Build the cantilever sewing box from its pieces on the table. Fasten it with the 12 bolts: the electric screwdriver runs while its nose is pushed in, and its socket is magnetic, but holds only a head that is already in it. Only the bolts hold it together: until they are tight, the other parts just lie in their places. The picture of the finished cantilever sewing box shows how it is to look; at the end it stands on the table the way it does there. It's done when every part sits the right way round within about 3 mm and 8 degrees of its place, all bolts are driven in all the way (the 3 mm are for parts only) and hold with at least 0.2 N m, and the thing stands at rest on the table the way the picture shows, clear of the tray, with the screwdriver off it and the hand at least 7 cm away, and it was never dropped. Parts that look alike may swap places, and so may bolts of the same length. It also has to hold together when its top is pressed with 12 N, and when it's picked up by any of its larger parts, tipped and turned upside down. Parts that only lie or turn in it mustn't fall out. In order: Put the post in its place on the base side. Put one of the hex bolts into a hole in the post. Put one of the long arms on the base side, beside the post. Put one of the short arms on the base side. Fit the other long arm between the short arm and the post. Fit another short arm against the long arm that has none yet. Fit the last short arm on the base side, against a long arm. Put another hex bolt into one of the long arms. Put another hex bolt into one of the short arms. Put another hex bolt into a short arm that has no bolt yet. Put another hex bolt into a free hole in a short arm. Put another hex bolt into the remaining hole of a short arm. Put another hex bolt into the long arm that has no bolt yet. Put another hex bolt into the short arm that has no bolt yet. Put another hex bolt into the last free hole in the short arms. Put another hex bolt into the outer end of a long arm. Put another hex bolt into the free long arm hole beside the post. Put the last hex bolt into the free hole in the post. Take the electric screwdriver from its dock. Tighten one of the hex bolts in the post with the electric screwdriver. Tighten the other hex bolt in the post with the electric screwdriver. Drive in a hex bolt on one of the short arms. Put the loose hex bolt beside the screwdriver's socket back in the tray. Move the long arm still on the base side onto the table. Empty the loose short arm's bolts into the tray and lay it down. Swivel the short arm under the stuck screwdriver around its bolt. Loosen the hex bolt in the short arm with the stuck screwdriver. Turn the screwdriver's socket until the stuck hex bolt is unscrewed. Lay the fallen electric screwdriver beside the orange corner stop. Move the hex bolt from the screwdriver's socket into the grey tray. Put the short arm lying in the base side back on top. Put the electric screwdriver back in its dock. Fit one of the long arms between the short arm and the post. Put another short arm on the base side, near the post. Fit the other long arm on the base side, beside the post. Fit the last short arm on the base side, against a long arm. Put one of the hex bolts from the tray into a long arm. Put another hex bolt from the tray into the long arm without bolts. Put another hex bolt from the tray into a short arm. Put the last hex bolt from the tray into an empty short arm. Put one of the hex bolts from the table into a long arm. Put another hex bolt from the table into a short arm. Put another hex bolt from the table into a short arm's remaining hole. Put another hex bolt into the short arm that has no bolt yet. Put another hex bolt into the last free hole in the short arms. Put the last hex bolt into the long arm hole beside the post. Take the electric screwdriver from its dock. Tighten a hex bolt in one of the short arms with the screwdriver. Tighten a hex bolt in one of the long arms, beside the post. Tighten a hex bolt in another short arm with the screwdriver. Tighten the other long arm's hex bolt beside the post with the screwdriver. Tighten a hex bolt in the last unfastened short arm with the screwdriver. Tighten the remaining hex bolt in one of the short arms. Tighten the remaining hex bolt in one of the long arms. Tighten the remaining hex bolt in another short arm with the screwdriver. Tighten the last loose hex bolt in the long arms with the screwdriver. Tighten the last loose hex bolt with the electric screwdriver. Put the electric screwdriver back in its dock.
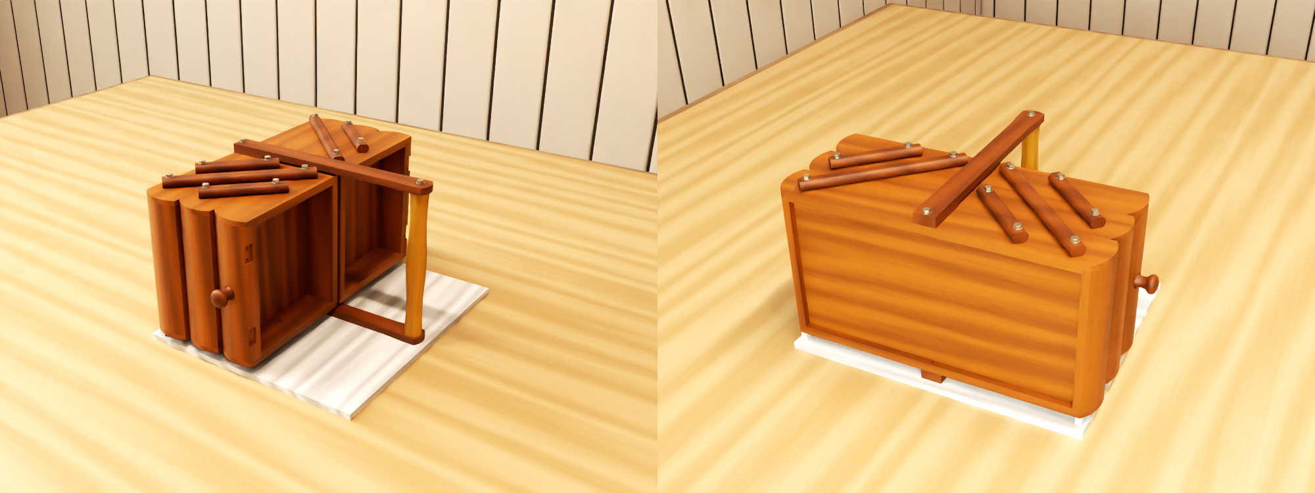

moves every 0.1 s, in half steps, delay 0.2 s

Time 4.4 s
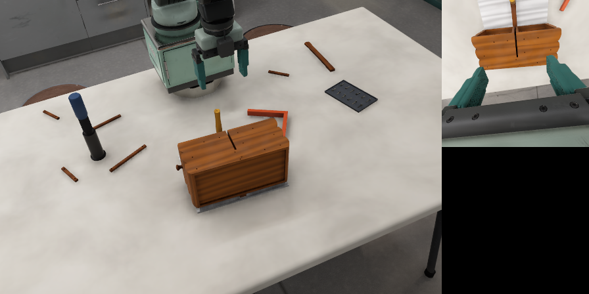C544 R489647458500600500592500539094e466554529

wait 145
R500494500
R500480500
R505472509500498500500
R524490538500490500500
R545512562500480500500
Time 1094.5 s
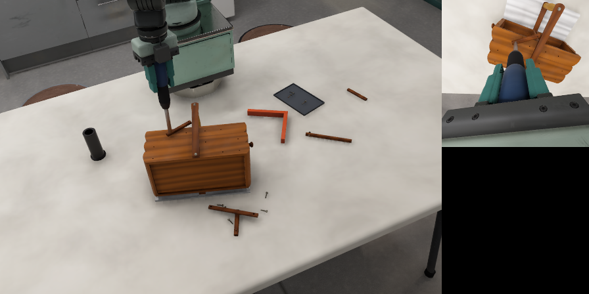C544 R451654464499600492584506554034e454550536

R503518503503500503500
R503516503
R503518503
hold
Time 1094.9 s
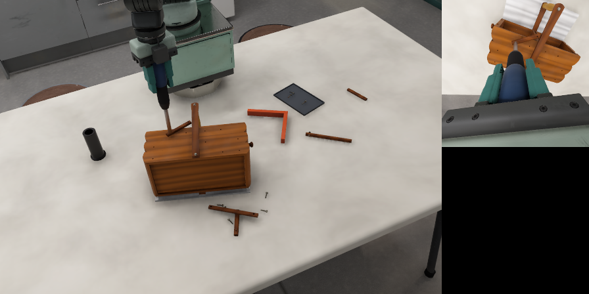C544 R451654464500600493584504554034e453550536

hold
R503516503
hold
hold
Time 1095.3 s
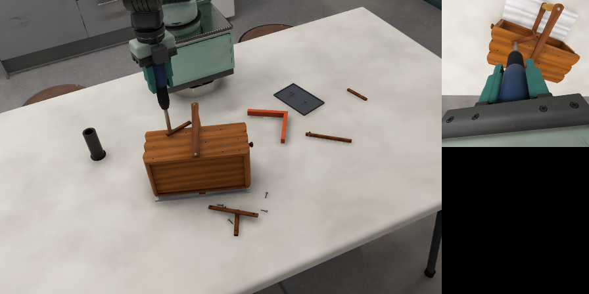C544 R451654464500600493584504554034e453550535

hold
hold
R504518504
hold
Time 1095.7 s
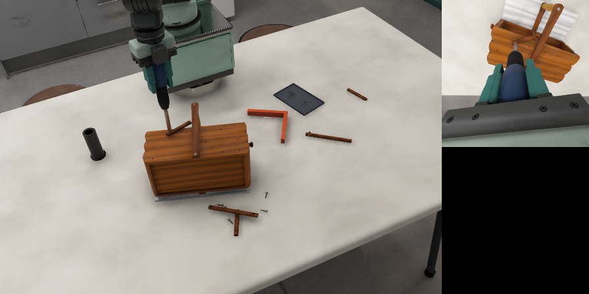C544 R451654464500600493584504554034e453550535

hold
hold
hold
hold
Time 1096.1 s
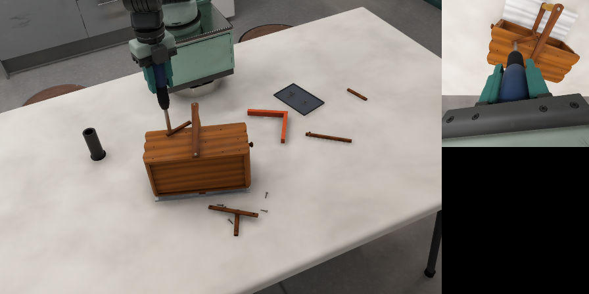C544 R451654464500600493584504554034e453550535

hold
hold
hold
R503516503
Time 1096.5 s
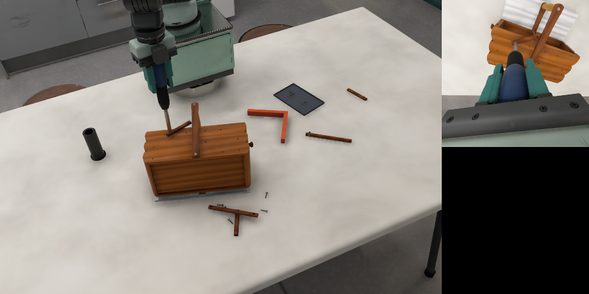C544 R451654464500600493584504554034e453550536

R503514503501500504500
R501512504501500501500
R501512504
R500512503503500500500
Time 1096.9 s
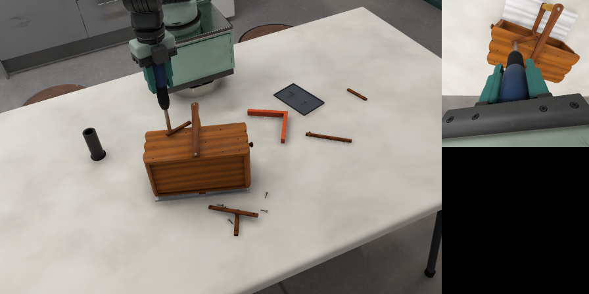C544 R451654464500600493584503554034e453550535

hold
R500510503504500499500
hold
hold
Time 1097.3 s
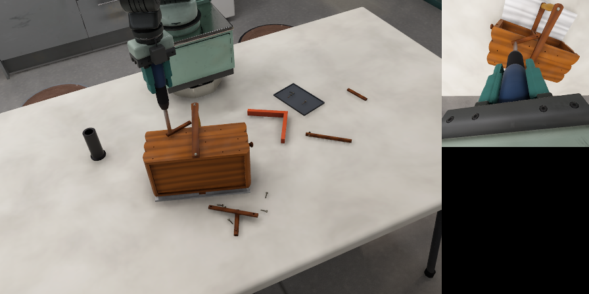C544 R450654464501600494584502554034e453550535

R503512503
hold
hold
hold
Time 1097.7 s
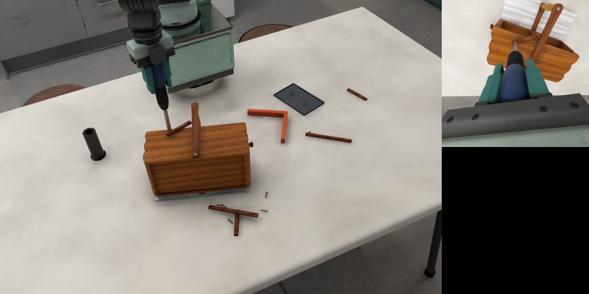C544 R450654464502600494585502553034e453550535

R501510504
hold
hold
hold
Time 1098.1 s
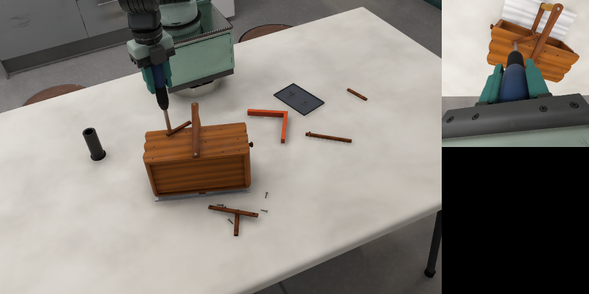C544 R450654464502600494584502553034e452550535

hold
hold
Re492504491
hold
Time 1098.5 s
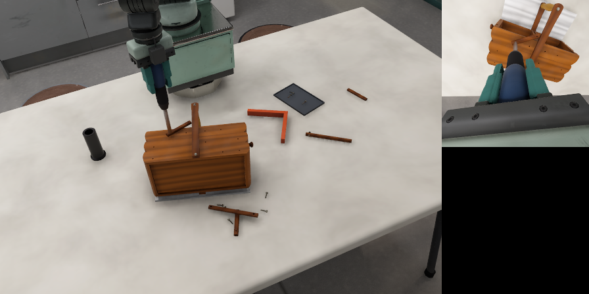C544 R450654464502600494584502553034e453550535

hold
hold
hold
hold
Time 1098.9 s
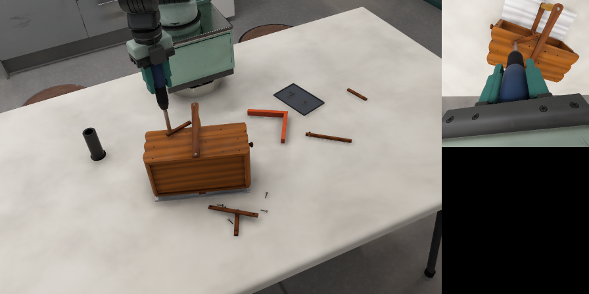C544 R450654464502600494585502553034e451550535

hold
hold
R503506503
R500504503
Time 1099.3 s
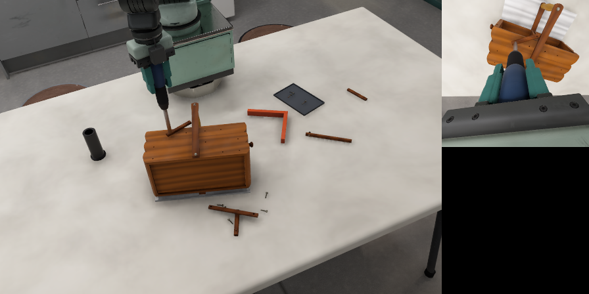C544 R450654464502600494585502553034e451550535

R500502503
R500500503
R500500503
hold
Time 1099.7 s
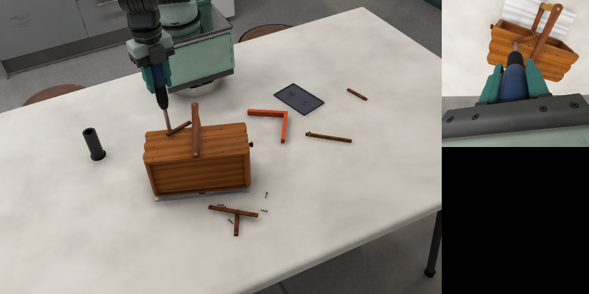C544 R450654464502600494584501554034e451550535

hold
hold
hold
hold
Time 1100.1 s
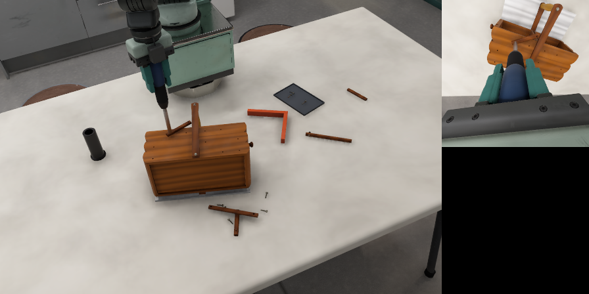C544 R450653464502600494584501554034e451550535

hold
hold
hold
hold
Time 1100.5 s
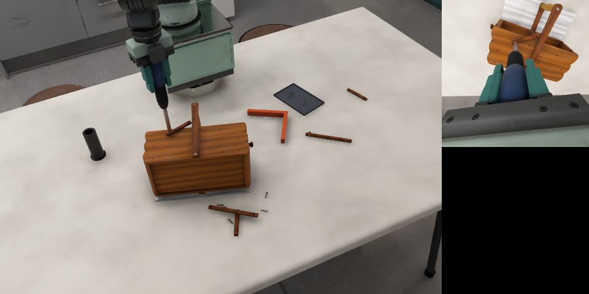C544 R450653464502600494584501554034e451550535

hold
hold
hold
hold
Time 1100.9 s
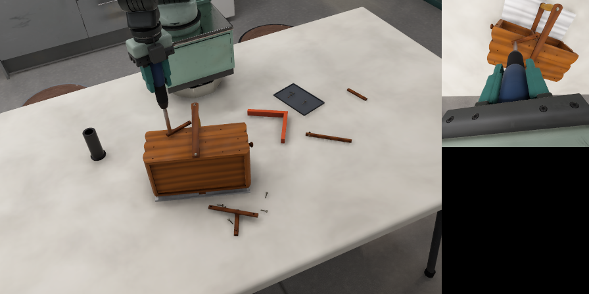C544 R450653464502600494584501554034e451550535

hold
hold
R500502503503500500500
R500502503
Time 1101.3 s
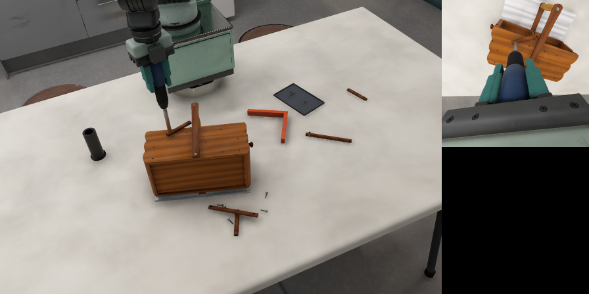C544 R450653464502600494584501554034e451550535

hold
R499500501500500500500
R499500501499500499500
hold
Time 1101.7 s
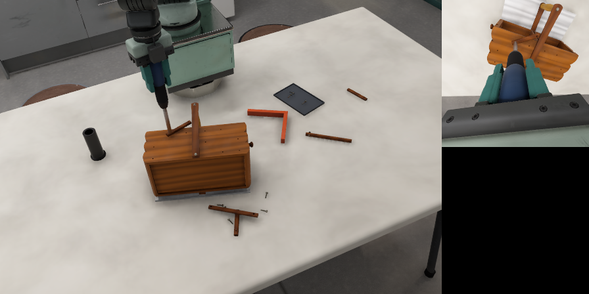C544 R450653464502600494584501554034e451550536

hold
hold
hold
hold
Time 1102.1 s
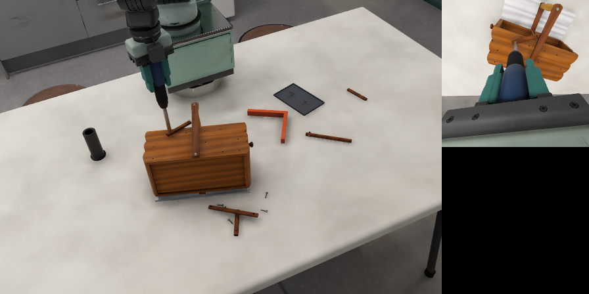C544 R450653464503600494584501554034e451550536

hold
hold
hold
hold
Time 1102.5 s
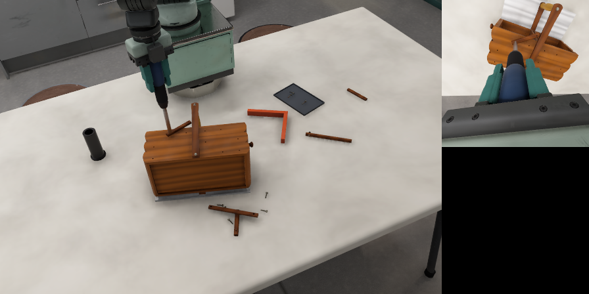C544 R450653464503600493584501554034e451550536

hold
hold
hold
hold
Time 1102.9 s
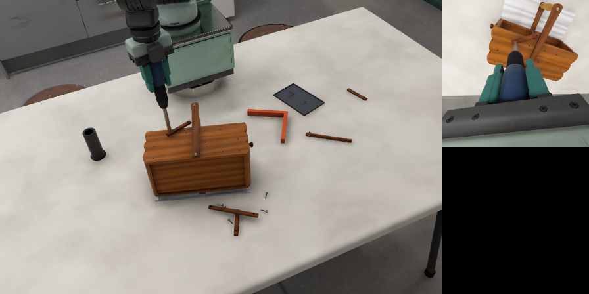C544 R450653464503600493584501553034e451550536

hold
hold
hold
hold
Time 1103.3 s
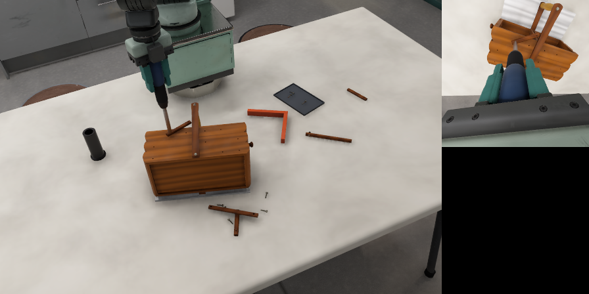C544 R450653464503600493584501554034e451550536

hold
hold
hold
hold
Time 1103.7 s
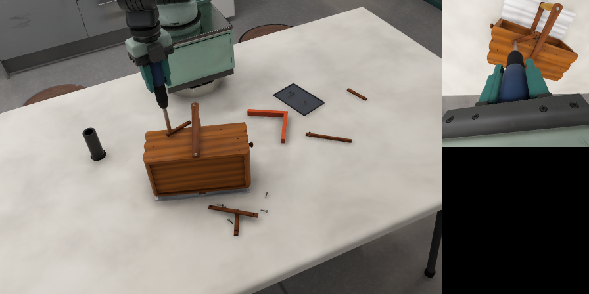C544 R450653464503600493584501554034e451550536

hold
R500500500
hold
hold
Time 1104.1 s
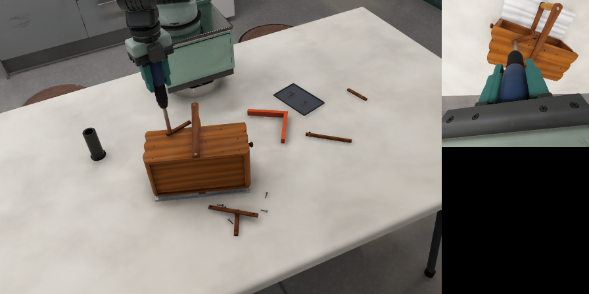C544 R450653464503600493584501553034e451550536

hold
hold
hold
hold
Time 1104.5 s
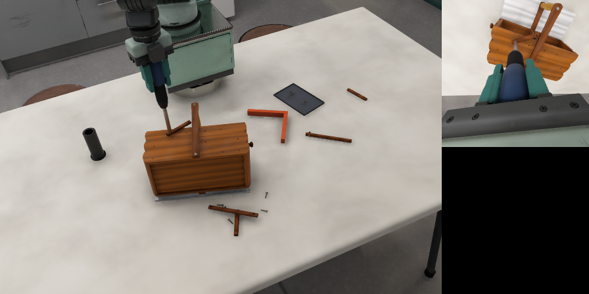C544 R450653464503600493584501554034e451550536

hold
hold
hold
hold
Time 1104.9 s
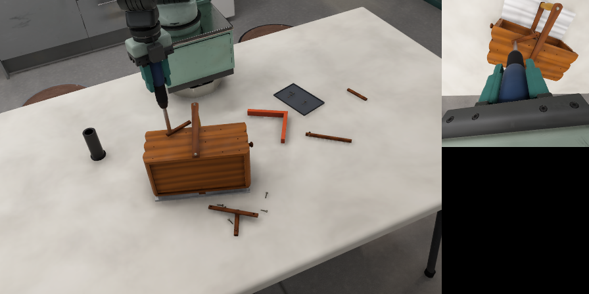C544 R450653464503600493584501554034e451550536

hold
hold
hold
hold
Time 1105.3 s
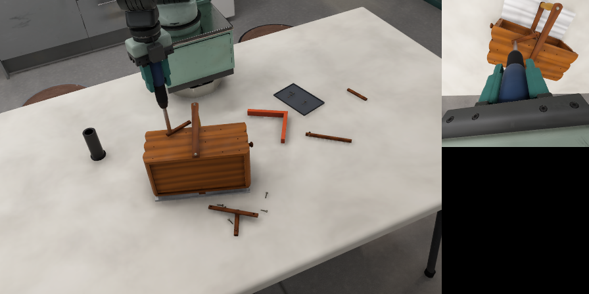C544 R450653464503600493584501553034e451550536

hold
hold
hold
hold
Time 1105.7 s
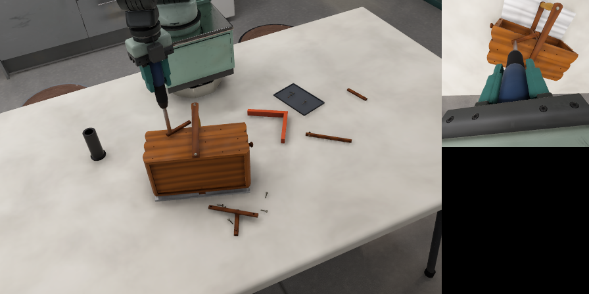C544 R450653464503600493584501553034e451550536

hold
hold
hold
hold
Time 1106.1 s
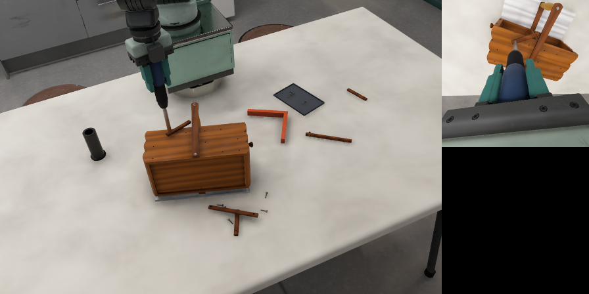C544 R450653464503600493584501553034e451550536

hold
hold
R499498501
R499498501499500499500
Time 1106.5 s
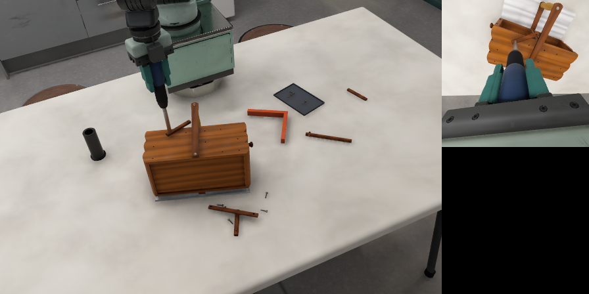C544 R450653464503600493584501553034e451550536

hold
R500496500500500497500
R500496500
hold
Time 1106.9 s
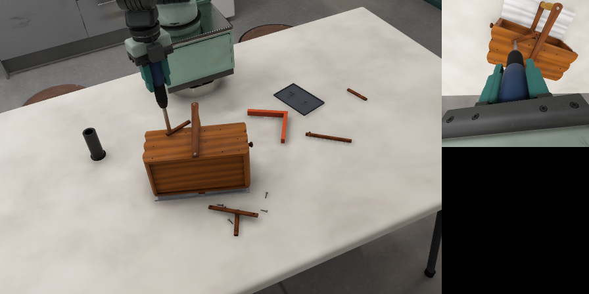C544 R449653464503600493585501553034e451550536

hold
R500494500500500497500
hold
hold
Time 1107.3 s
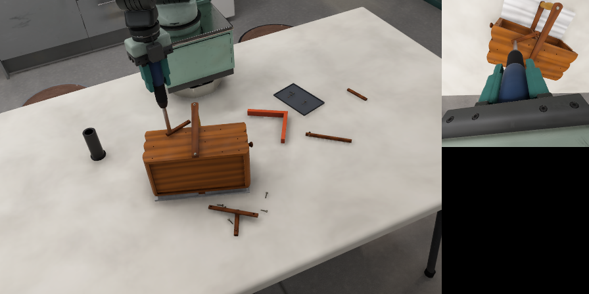C544 R449653464504600493585501553034e451549536

hold
hold
hold
hold
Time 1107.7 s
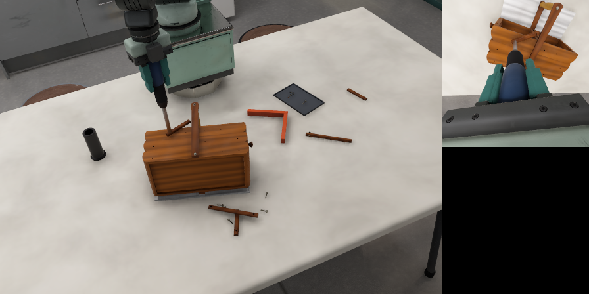C544 R449653464504600493585501553034e451550536

hold
hold
hold
hold
